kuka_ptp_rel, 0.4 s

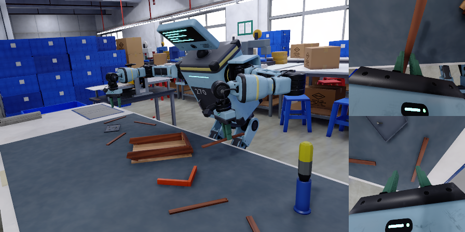R joints 123 81 -95 84 -89 89 -35, 460 -590 119, -1 0 -100, 61 -79 0, 46. L joints 110 80 -80 117 89 -98 17, 402 428 117, -10 7 -99, -34 -94 -3, 15. Torso joints 362. Base. Camera 1189 1143 513, -56 -78 -27, -80 60 -8

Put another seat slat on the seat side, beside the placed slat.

R: PTP_REL {A1 -3.05, A2 -0.28, A3 -0.50, A4 -9.11, A5 0.99, A6 -4.01, A7 13.20}
R: GRIP(42.5)
L: PTP_REL {A1 8.57, A2 -14.51, A3 -7.29, A4 -0.08, A5 4.35, A6 -2.38, A7 -21.43}
L: GRIP(7.6)
SET_torso({t1 -5.8})
